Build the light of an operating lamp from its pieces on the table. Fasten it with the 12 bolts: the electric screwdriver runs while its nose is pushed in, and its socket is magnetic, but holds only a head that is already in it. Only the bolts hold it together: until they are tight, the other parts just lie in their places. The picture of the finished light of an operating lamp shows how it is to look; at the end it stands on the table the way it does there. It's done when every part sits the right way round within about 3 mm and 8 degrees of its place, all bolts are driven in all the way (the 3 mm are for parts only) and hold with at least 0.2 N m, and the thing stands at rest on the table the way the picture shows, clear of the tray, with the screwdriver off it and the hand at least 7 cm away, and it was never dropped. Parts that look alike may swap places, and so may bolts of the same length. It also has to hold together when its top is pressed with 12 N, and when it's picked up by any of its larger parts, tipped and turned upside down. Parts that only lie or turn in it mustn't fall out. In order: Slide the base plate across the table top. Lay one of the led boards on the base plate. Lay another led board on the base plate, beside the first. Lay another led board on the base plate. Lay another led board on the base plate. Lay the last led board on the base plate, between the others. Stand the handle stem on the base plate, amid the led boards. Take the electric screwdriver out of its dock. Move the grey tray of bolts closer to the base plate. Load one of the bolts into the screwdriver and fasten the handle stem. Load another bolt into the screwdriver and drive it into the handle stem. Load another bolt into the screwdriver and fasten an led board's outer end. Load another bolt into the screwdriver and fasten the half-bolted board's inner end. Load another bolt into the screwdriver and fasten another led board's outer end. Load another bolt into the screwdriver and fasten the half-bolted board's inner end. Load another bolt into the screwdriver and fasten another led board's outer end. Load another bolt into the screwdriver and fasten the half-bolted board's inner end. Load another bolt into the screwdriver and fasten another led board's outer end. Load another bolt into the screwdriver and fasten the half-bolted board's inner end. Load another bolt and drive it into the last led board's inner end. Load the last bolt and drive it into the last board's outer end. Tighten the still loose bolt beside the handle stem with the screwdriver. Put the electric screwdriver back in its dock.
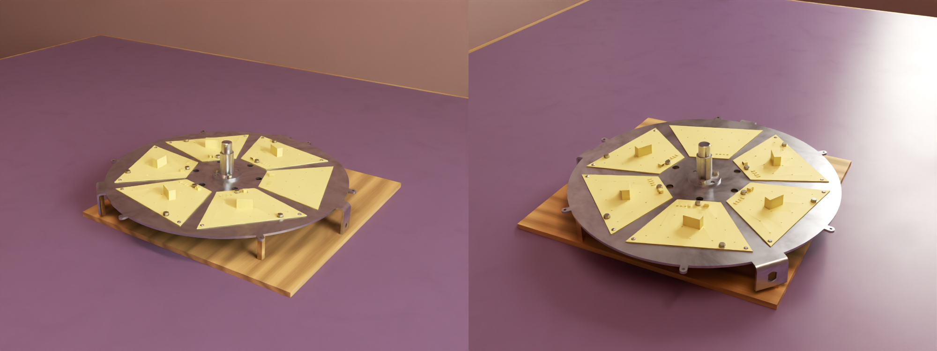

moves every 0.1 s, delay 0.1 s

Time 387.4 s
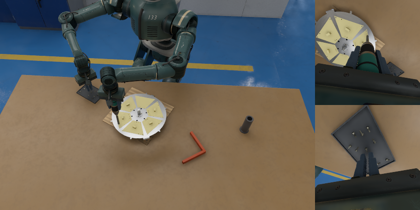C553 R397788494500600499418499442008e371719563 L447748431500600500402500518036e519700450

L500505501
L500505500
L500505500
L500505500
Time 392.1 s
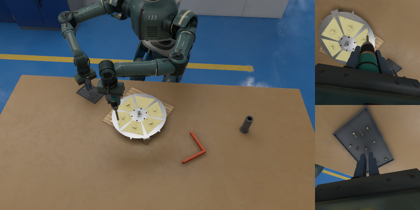C553 R397788494500600499418500442008e371718563 L447739432500600501402500518036e519696451

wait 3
R500498500
R500497500
R499497501
R498498502
R498500502
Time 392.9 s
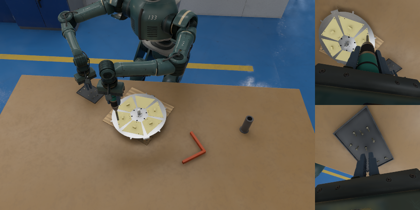C553 R397787495500600499418500442008e370718564 L447739432500600501402500518036e519696451

R499502502
R499504502
R499505502
hold
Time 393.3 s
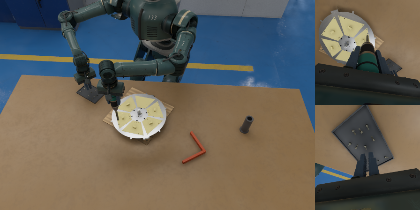C553 R396788495500600499418500442008e370718565 L447739432500600501402500518036e519696451

R500501500
hold
hold
R500500500
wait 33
R501502499500501500500
R502504498500502500500
